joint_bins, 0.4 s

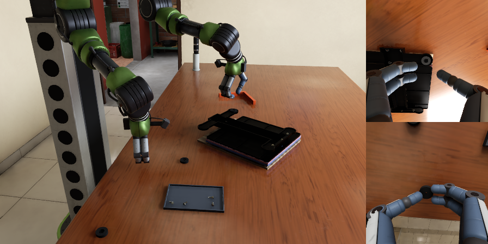R joints 39 -14 86 22 -103 34, 271 -324 23, 3 -3 -100, 27 -96 4, 15, tips 0 -17 128, 12 16 130, -12 15 130. L joints -32 16 67 -41 -84 -86, 519 30 109, 0 2 -100, 54 84 2, 34, tips 0 26 130, 12 -25 131, -12 -25 131. Torso joints 783. Base. Camera 546 -1067 511, -18 89 -42, 98 19 -2

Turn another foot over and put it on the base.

110 116 144 161 131 97 0 128 128 128 128 128 128 128 128 129 172 118 166 204 114 66 69 128 128 128 128 128 128 128 128 128 128 128 128 128
